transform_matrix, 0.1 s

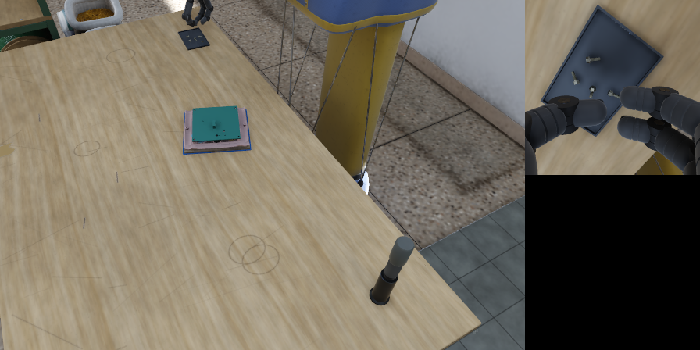R 358 -463 822, 8 4 -100, -88 -46 -9, 10, tips 0 -17 158, 15 16 160, -15 16 160. Base. Camera 895 1080 1696, -32 -58 -75, -88 48 1
matrix: 0.462 -0.884 0.078 0.358 -0.887 -0.460 0.043 -0.463 -0.002 -0.089 -0.996 0.822; gripper: 0.010; thumb: 0.000 -0.017 0.158; index: 0.015 0.016 0.160; middle: -0.015 0.016 0.160
base: 0.000 0.000 0.000

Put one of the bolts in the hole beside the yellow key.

matrix: 0.697 -0.714 0.069 0.357 -0.717 -0.694 0.072 -0.461 -0.003 -0.099 -0.995 0.818; thumb: 0.000 -0.017 0.159; index: 0.015 0.016 0.161; middle: -0.015 0.015 0.160
